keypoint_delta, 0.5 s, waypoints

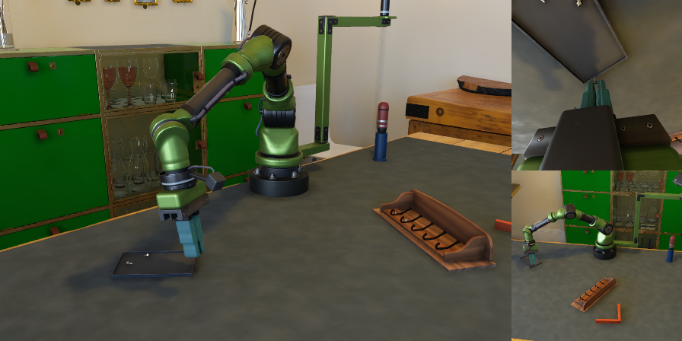R -117 401 830, 17 98 -8, 41 0 91, 6. Camera 443, 0 29 96, 100 0 0

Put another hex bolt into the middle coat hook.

R636512562619449498604449494
